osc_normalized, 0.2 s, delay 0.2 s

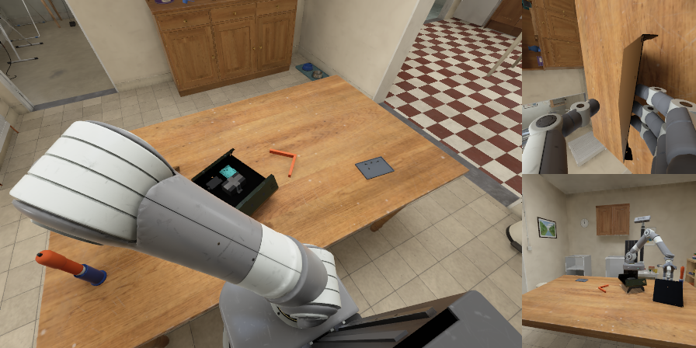R 648 330 173, 76 -20 -61, -60 15 -79, 49, tips 0 -28 172, 30 50 179, 0 45 178, -30 50 179. Base. Camera 8 125 775, 56 -26 -79, -42 -91 0

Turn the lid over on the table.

[0.153, -0.042, 0.064, 0.052, 0.177, -0.010, 0.28, 0.000, -0.195, 0.052, 0.000, 0.045, 0.011, 0.000, 0.085, 0.017, 0.000, 0.045, 0.011, 0.000, 0.000, 0.000]
